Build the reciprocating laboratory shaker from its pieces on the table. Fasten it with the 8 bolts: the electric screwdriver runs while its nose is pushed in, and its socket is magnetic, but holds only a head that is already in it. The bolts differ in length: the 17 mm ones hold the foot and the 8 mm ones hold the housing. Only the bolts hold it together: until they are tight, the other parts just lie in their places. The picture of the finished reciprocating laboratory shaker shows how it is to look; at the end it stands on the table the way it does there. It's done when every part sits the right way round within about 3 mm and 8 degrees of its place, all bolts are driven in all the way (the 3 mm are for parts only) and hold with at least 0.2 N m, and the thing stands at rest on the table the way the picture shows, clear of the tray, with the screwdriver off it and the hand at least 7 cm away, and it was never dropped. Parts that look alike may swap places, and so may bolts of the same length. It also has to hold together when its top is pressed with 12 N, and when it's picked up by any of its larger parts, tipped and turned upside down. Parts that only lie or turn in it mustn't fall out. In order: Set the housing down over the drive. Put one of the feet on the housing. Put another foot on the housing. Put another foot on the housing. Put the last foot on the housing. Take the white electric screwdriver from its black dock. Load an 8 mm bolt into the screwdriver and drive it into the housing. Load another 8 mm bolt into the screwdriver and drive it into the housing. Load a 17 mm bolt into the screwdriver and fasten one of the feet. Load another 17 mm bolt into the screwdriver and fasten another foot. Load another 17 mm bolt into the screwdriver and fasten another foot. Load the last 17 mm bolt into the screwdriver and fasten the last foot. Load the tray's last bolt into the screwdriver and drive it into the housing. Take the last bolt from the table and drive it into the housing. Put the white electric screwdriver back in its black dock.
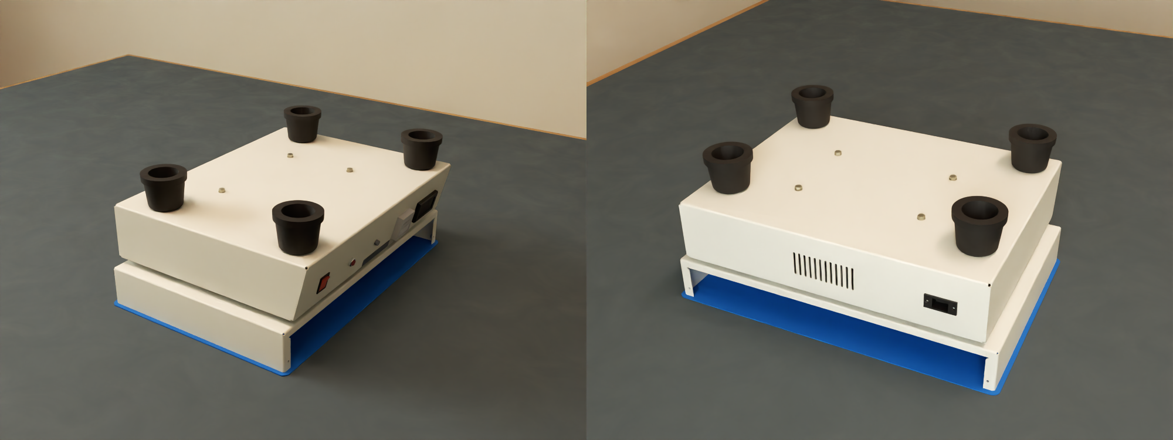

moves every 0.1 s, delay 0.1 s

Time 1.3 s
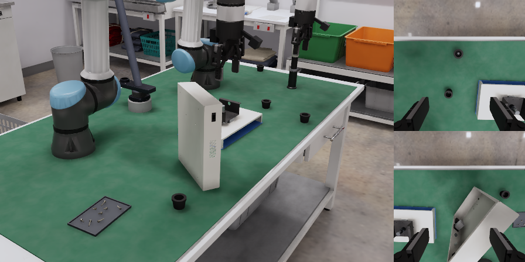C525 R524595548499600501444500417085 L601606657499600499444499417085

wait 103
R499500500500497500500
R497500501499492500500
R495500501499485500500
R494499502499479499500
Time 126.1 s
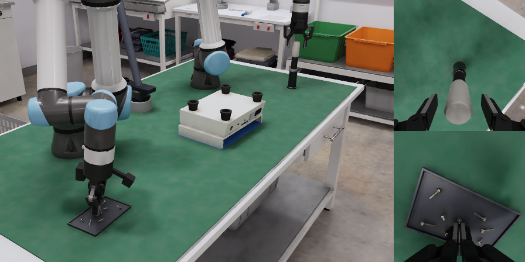C525 R435672492486599501494500400002 L619625755500600500600500491065

L500509499
L500504499
hold
hold
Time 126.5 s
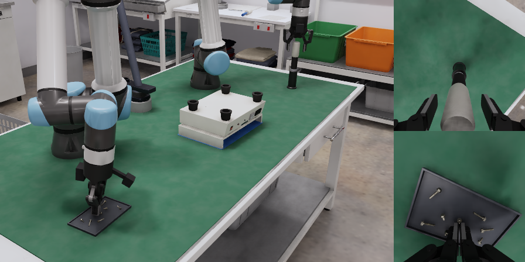C525 R435672492486599501494500400002 L619629755500600500600500491065

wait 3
L500500500500500500460
L500500500500500500460
L500500500500500500460
L500501500500500500490
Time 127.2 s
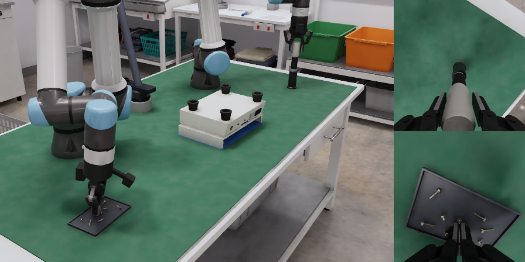C525 R435672492486599501494500400002 L619629755500600500600500491034

L500501500500500500490
L500501500500500500490
hold
hold
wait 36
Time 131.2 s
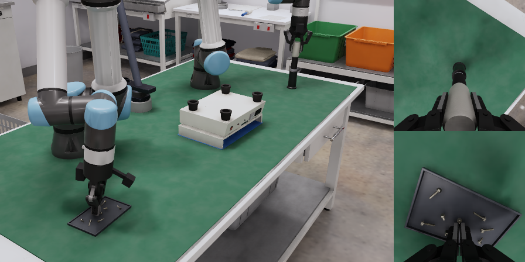C525 R435672492486599501494500400002 L619629755500600500600500491034

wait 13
L500500500
R500499500 L500499500
R500495500 L500496500
R501488501501499500500 L500490500
R504483503501499499500 L500484501
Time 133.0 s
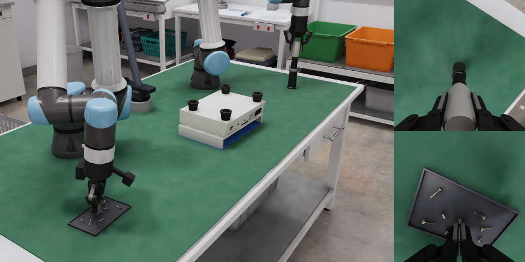C525 R435670492486599501494500400002 L619628755500600500600500491034

R510480509501499496500 L500476501
R516479516503498494500 L500468500
R524481523505496491500 L500462500
R530485529506495488500 L499460500
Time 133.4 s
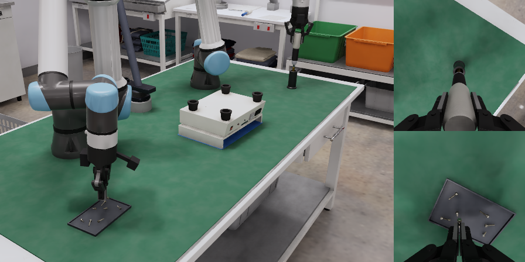C525 R441662497493600503497503400002 L619617755500600500600500491034

R534487535506495486500 L498461495500501500500
R536487537506495485500 L495466487500502500500
R537486539506494485500 L490473477500504500500
R537485538505494485500 L485480468499506500500
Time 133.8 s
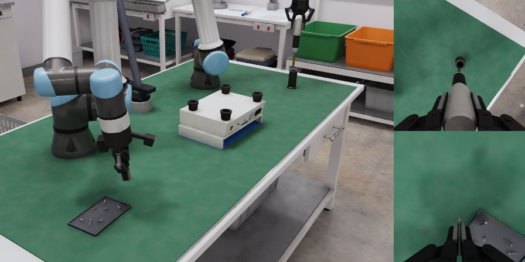C525 R456656513512599511506511401002 L617601751501600500599499489034

R537484538505495485500 L482486461499507500500
R537484538506495485500 L482490457500508500500
R538484537505494484500 L480491455500508500500
R538484536504494484500 L478492455499508500500
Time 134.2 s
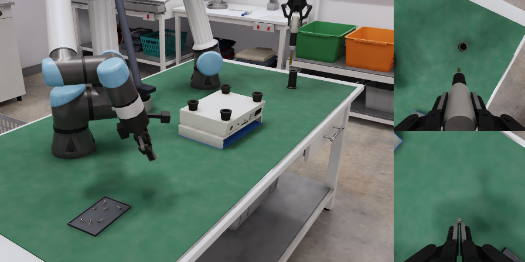C525 R472649530531593520517515403002 L609595734501600501597500478034

R537485535504495484500 L478492454499508500500
R537485535504495484500 L479492454499508501500
R537485536504495483500 L479492454499509501500
R537485536504496483500 L480492455499509500500
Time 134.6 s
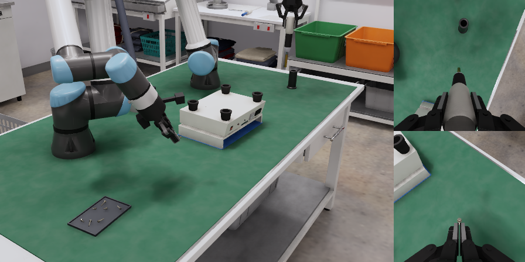C525 R488642545549583527528515405002 L600592714500600501594500466034

R537484537503496483500 L479492455499508500500
R536483536503496483500 L478493455499508500500
R536483536503496483500 L478492454499508500500
R537484537502496483500 L479491454499508501500
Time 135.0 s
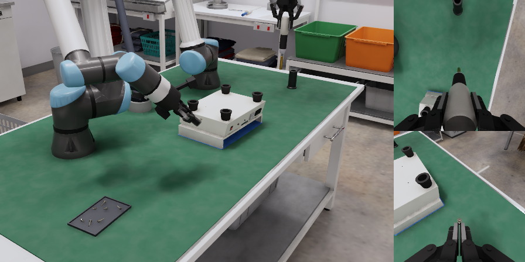C525 R504635561565568534536511407002 L590589694501600501589500454034

R537483538502497483500 L479491454499509501500
R536483539503497482500 L479493453499509500500
R534486535502497484500 L479493453499508500500
R532491531502497486500 L479493453499508501500
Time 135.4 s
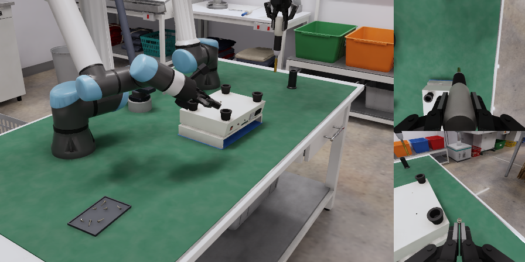C525 R520628577577552538542504409002 L581586673501600501582500443034

R528496525502498489500 L479492453499508501500
R522501517502499492500 L478492454499508501500
R514503510 L478492455499508500500
R509504505 L479493454499509500500
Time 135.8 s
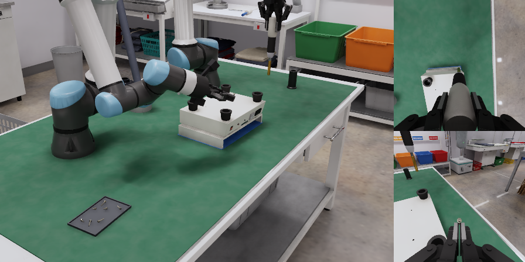C525 R531627587582541540544500410002 L571582653500600500574500433034

R505503501500500499500 L479493454499509501500
L478494455499508501500
L478494455499508500500
L479494454500508500500
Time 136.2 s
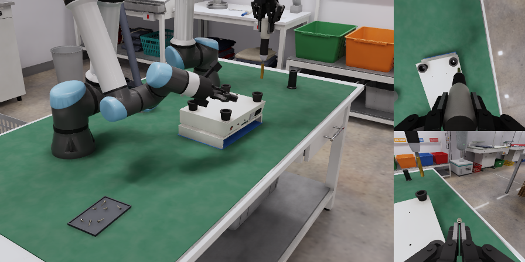C525 R533627588582540540544499410002 L561579633500600500565500424034

L480493455500508501500
L480493455499509501500
L480492455499509500500
L480491455499508500500
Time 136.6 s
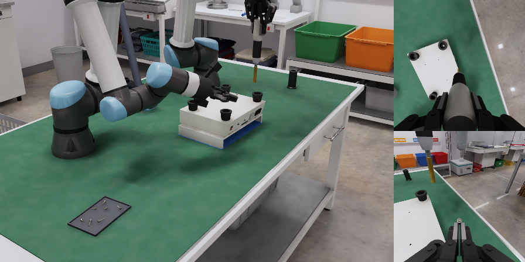C525 R533627588582540540544499410002 L552576613500600500555500416034

L479492458500507500500
L480496463500506501500
L482500471500504501500
L485503480499503500500
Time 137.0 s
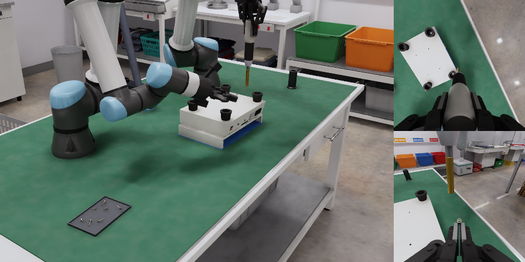C525 R533627588582540540544499410002 L544574596500600500546500411034

L489503489
L493503495
hold
hold
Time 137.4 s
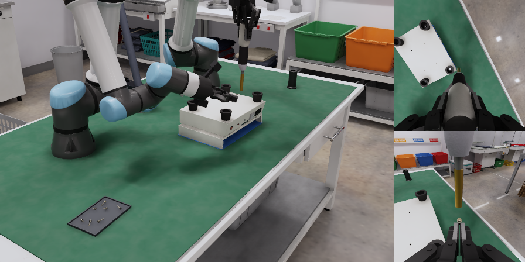C525 R533627588582540540544499410002 L539576591500600499544499410034

hold
hold
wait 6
L498500499
L495501498
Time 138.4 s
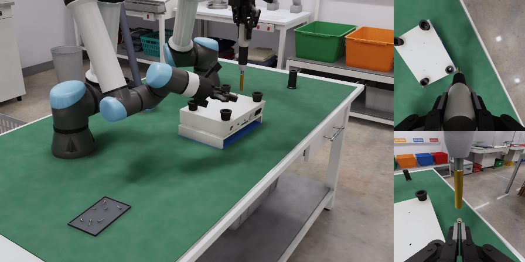C525 R533627588582540540544499410002 L539576591500600499544499410034

L493503496
L492504496
L494505497
L497503498
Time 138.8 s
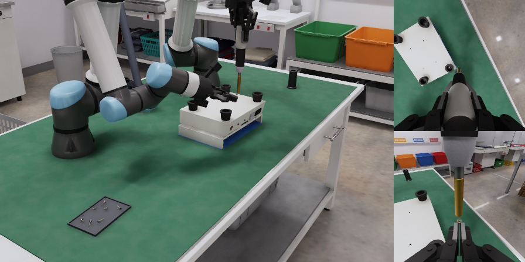C525 R533627588582540540544499410002 L537577590500600499544499410034

L499502499
R500499500 L499502500
hold
hold
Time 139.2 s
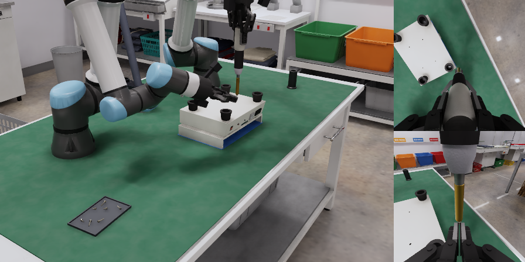C525 R533627588582540540544500410002 L536578589501600499544499410034

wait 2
L500502500
L500502500500501501500
L501501499500505501500
L502501499501508501500
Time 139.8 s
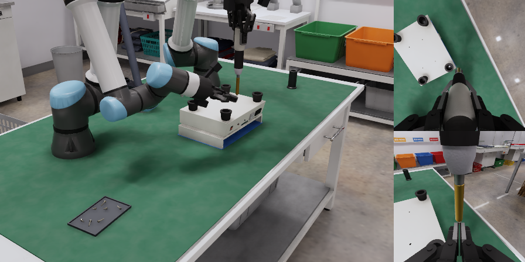C525 R533627588582540540544499410002 L536578589501600499544499410034

L501502500501509500500
L500502502500510500500
L499501502500510500500
L499502502501509500500
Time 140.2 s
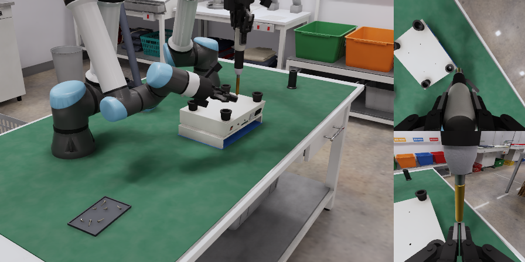C525 R533627588582540540544499410001 L536578589500600499531499405034

L498502500501509500500
L498501499501510500500
L499502498501510500500
L500502498501510500500
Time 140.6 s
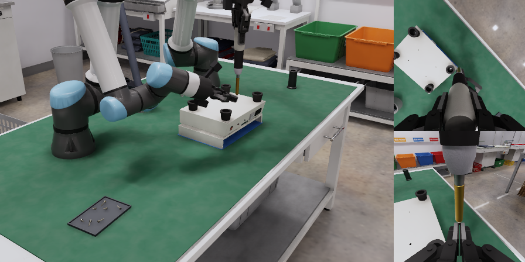C525 R533627588582540540544499410002 L536578589501600499517499401034

L502501498501510501500
L503501499500510500500
L503501501500509500500
L503501502500509499500
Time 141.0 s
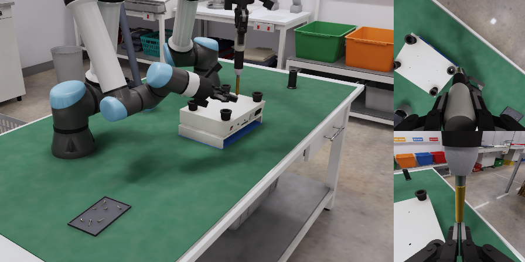C525 R533627588582541540544499410002 L536579589500600500502500400034

L501501503500510499500
L500500504501510498500
L498501503501510498500
L498501501502507499500
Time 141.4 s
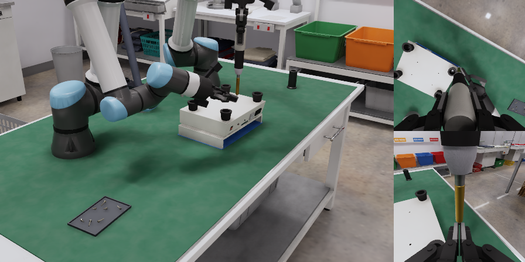C525 R533627588582540541544499410002 L536578590499600499487498401034

L499501499502500499500
L501501498502489500500
L501501499501472500500
L501501500500460500500
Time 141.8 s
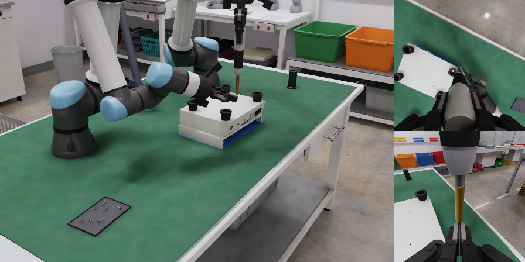C525 R533627588582540540544499410001 L536578589500600499488499401034

L500500500500456500500
L500501500500455500500
L500501500500455500500
L500501500499455500500
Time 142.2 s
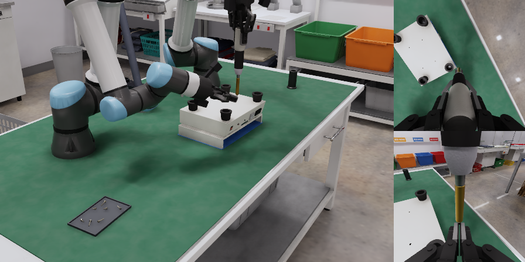C525 R533627588582540540544499410002 L536579589500600499551499414034

L499501500499473501500
L499500500499495501500
L500499500500504500500
R500501500 L500501500500504500500
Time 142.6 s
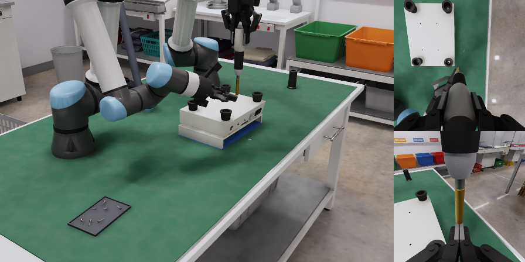C525 R533627588582540540544499410000 L536579589500600499580499440034

R500500500 L500499500500498500500
hold
hold
hold
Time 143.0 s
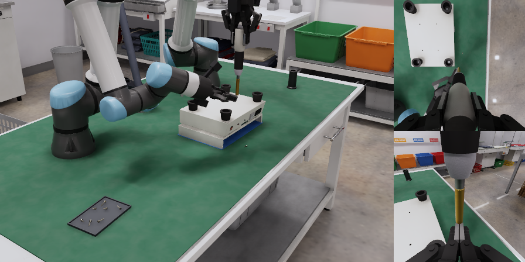C525 R533627588582540540544499410000 L536579589501600499580499440034

hold
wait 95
L500497500
L500496500500501500500
L501493501500504500500
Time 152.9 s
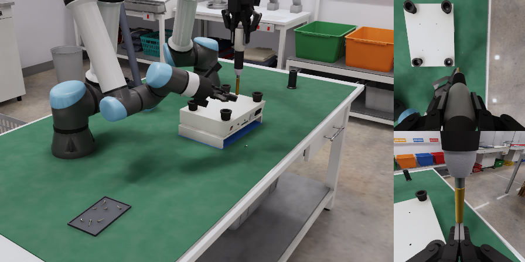C525 R533627588582540540544499410000 L536579589501600499580499440034

R499499500 L503491501500509500500
R495497498 L506489501500515500500
R490495495500500500509 L509488501500521500500
R484495489500500502500 L511487502500525500500
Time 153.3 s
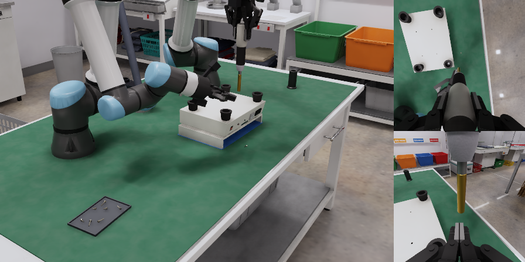C525 R531626587582540540544499410000 L538575590500600499568499427034

R477496484501501505500 L512488502501528500500
R472500478501502509500 L511490502501527500500
R469505472502502513500 L509491502500523500500
R467510469502503516500 L507493502500517499500
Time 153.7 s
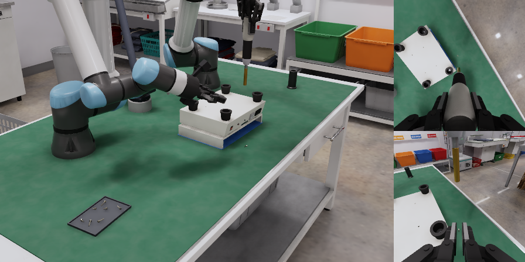C525 R521626579579546540543505410008 L543570591500600499534499406034

R466513467502504519500 L505495501500511499500
R465515465502505521500 L503497501500506500500
R465514464501506521500
R465514463501506521500 L500499500
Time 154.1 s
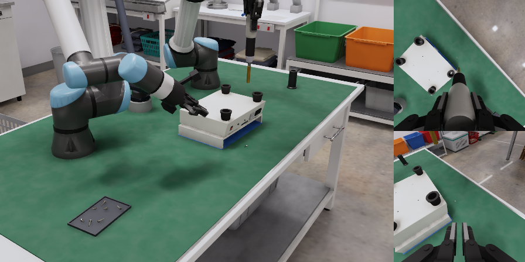C525 R506631564568563538534519408008 L545569591500600499519499402034

R465515462501506521500
R465515463500507521500
R465515463500507521500 L499499500500501500500
R464515463500507520500
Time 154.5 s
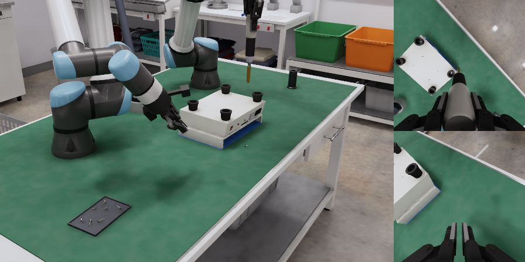C525 R490638548550580533517528406008 L545569591500600499519499402034

R463515463499508520500 L500499500
R464515464498508520500
R465514463498508520500
R465515463497509520500
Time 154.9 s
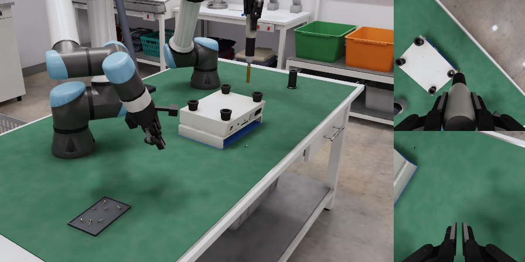C525 R475644532529591528498530405008 L545569591500600499519499402034

R464515464496509519500
R463515463496509519500
R463515462496509519500
R465515462495509519500
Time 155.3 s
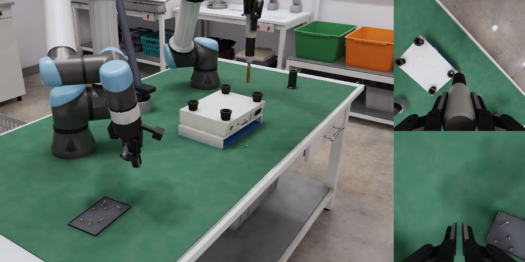C525 R459651517507597522478523405008 L545569591500600499519499402034

R464515461494509519500
R467514464493508517500
R471512468493508515500
R479509475495506512500
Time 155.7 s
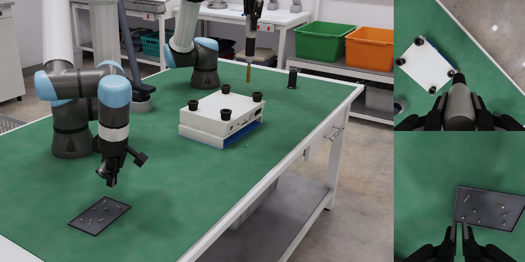C525 R444657501485598516462509408008 L545569591500600499519499402034

R486505483496504508500
R492503491497502505500
R497501496
hold
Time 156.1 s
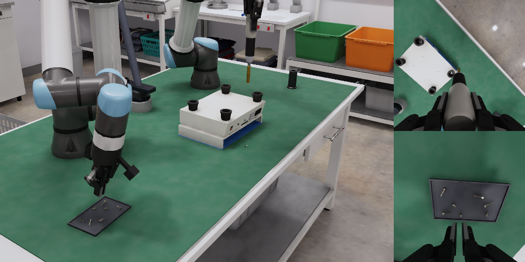C525 R438659495476596513457501410008 L545569591500600499519499402034

hold
hold
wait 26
R499501500500500500504
R496505501500499500500
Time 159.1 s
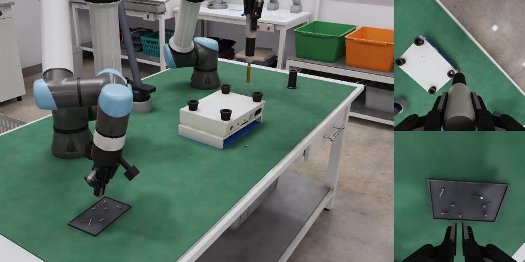C525 R438659495476596512457500410008 L545569591500600499519499402034

R493512502500498500500
R491518504500497500500
R489521505500497500500
R489519505499498500500
